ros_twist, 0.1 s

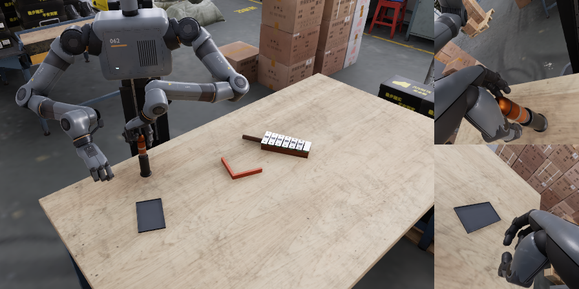R 500 -153 132, 0 0 -100, 86 50 0, 3, tips 17 33 107, 25 60 109, 6 44 75, -13 41 67. L 344 -17 162, 4 1 -100, 50 87 3, 58, tips 17 -9 123, 27 -84 124, 6 -84 124, -13 -40 66. Base. Camera 1530 72 991, -79 14 -59, 18 98 -1

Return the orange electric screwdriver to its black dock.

right_twist: {linear: {x: 0.000, y: 0.000, z: 0.000}, angular: {x: 0.00, y: 0.00, z: 0.00}}
right_gripper: {position: 0.002}
right_thumb: {thumb_x: 0.000, thumb_y: 0.000, thumb_z: 0.000}
right_index: {index_x: 0.000, index_y: 0.000, index_z: 0.000}
right_middle: {middle_x: 0.000, middle_y: 0.000, middle_z: 0.000}
right_ring: {ring_x: 0.000, ring_y: 0.000, ring_z: 0.000}
left_twist: {linear: {x: -0.004, y: -0.004, z: 0.138}, angular: {x: 0.00, y: 0.00, z: 0.00}}
left_gripper: {position: 0.059}
left_thumb: {thumb_x: 0.000, thumb_y: 0.000, thumb_z: 0.000}
left_index: {index_x: 0.000, index_y: 0.000, index_z: 0.000}
left_middle: {middle_x: 0.000, middle_y: 0.000, middle_z: 0.000}
left_ring: {ring_x: 0.000, ring_y: 0.000, ring_z: 0.000}
cmd_vel: {linear: {x: 0.000, y: 0.000}, angular: {z: 0.00}}
